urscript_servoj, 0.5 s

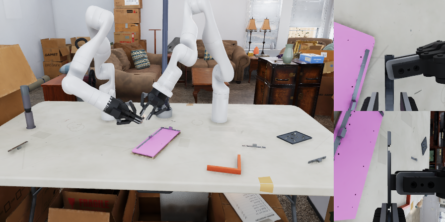R joints 14 47 26 105 -73 85 -121, 475 -92 157, -14 84 -52, 0 53 85, 3. L joints 49 31 27 105 -62 49 20, 436 -55 171, 0 -54 -84, -5 -84 54, 26. Camera 1581 91 585, -94 -4 -33, -5 100 0
servoj([0.2512, 0.8138, 0.4607, 1.8268, -1.2699, 1.4855, -2.1168]) # right
rq_move(245) # right
servoj([0.8558, 0.5494, 0.4786, 1.8333, -1.0860, 0.8625, 0.3462]) # left
rq_move(178) # left

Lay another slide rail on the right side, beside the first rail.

rq_move(255) # right
servoj([0.8557, 0.5535, 0.4743, 1.8368, -1.0940, 0.8548, 0.3524]) # left
rq_move(255) # left
